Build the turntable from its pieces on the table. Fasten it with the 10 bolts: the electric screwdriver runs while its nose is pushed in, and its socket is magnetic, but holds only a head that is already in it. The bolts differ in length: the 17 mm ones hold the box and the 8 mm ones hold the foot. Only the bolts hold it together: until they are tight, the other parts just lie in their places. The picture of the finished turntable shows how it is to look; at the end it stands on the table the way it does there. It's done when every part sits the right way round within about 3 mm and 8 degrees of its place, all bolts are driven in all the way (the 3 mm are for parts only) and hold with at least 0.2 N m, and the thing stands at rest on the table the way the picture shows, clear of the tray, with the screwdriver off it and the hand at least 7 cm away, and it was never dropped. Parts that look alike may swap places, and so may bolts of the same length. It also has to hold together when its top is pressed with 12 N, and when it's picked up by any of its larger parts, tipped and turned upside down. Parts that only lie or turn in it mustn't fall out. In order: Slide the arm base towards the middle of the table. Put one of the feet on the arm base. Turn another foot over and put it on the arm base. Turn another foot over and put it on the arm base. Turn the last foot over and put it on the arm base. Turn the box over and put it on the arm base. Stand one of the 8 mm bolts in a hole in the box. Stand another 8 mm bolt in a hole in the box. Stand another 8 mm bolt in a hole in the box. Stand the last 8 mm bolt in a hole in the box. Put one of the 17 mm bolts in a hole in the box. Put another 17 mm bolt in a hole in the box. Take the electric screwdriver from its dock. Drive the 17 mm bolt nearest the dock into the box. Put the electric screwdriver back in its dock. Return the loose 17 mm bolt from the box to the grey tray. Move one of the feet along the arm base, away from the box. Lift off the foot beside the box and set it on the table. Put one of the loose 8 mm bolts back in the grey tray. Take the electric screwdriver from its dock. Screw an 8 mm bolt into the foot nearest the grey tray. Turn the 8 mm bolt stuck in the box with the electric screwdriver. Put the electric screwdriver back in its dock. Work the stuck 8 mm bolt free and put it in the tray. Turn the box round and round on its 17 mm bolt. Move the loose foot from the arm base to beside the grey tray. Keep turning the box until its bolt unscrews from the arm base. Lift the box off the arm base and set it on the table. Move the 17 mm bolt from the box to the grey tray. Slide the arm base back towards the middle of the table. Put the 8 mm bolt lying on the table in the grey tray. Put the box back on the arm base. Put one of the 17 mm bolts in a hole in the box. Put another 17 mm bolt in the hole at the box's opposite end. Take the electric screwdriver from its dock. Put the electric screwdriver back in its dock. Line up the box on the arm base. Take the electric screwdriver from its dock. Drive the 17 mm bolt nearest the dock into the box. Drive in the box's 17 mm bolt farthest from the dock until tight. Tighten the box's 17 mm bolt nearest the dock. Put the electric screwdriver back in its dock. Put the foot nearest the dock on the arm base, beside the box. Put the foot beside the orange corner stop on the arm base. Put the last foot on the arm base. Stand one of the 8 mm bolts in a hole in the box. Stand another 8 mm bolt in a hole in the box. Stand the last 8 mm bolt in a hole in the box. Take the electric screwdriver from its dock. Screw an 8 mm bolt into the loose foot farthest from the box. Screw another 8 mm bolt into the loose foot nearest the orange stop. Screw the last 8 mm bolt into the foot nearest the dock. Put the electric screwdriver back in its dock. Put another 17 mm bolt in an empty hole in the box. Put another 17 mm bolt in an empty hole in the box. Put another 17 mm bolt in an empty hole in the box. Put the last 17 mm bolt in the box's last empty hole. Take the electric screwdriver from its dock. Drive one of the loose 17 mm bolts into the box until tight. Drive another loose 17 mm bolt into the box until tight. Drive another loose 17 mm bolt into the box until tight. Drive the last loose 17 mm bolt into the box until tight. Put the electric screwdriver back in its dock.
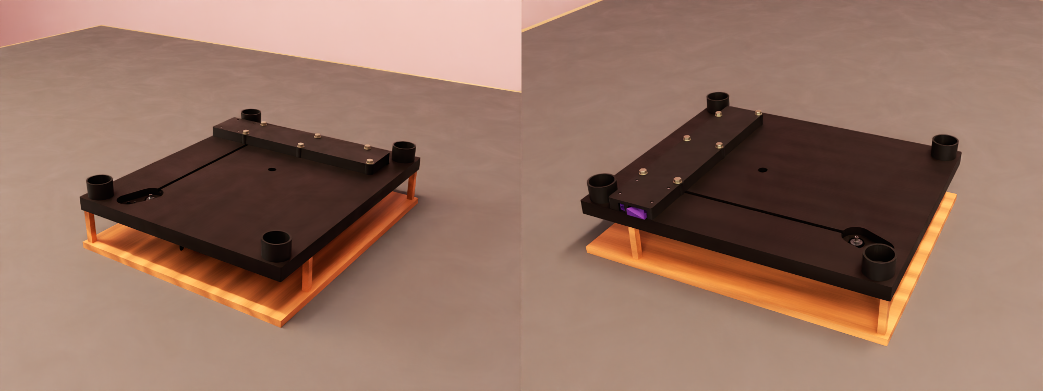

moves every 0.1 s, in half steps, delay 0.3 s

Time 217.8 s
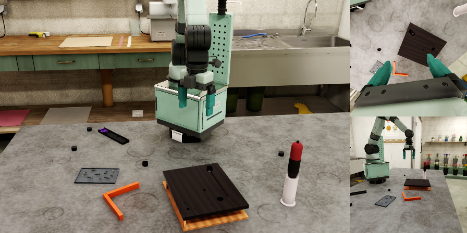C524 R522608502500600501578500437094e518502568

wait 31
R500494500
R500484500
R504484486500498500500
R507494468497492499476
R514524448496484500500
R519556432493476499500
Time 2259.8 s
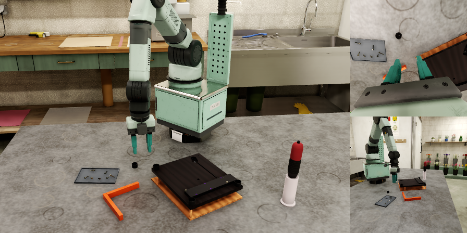C524 R471659523500600500596500529042e478524551

R490554515
R496530505
hold
hold
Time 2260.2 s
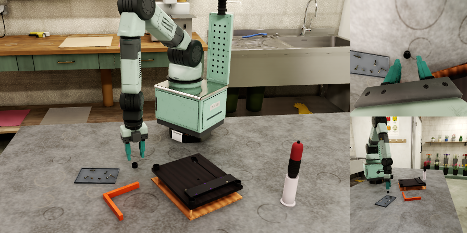C524 R467672530501600500593499536042e472534545

hold
hold
hold
hold
hold
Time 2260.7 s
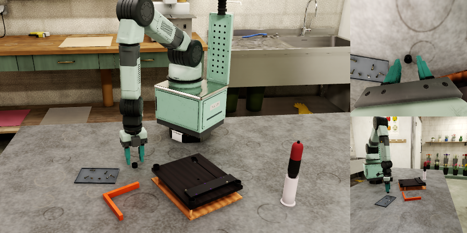C524 R466674530500600500593500536042e472535544

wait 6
R500504500500500500490
R499516498
R497524499
R498524501
R498520501
R499512498
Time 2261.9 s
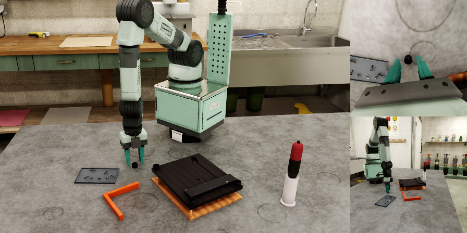C524 R466678530500600501593500536042e472538543

R500506500
hold
hold
R500500500500500500468
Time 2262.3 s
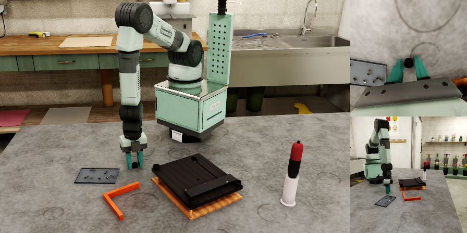C524 R466680530500600500593500536032e471540541

hold
hold
hold
hold
hold
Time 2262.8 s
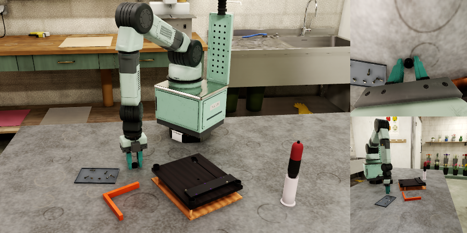C524 R466680530500600500593500536022e471540541

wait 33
R500490500
R503480501
R516466500
R534458499500504500500
R564458500502510499500
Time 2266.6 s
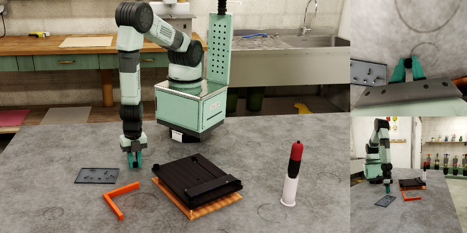C524 R466677531500600500593500536022e472539542

R592466501502514499500
R608472501500516500500
R611474502500518500500
R609474503500520500500
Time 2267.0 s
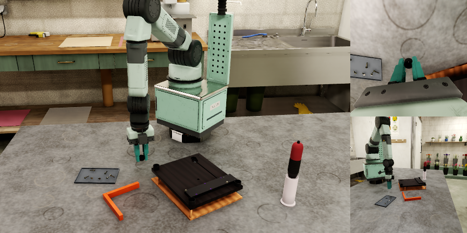C524 R481669531500600501596500529022e482531542

R610476500500522500500
R608476501502520499500
R609478503501518497500
R602482502499516498500
